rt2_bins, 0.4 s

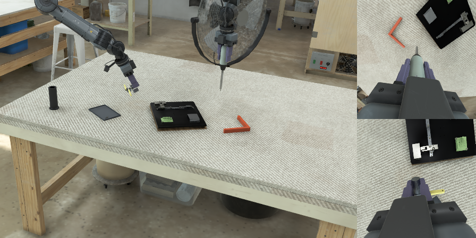R 235 -96 898, 9 44 -89, 98 -20 0, 21. L 462 262 1073, 0 2 -100, -91 -41 0, 35. Base. Camera 2003 -756 1663, -79 41 -45, 43 90 6

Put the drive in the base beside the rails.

0 128 128 128 128 128 128 254 128 128 128 128 128 128 254 182 179 136
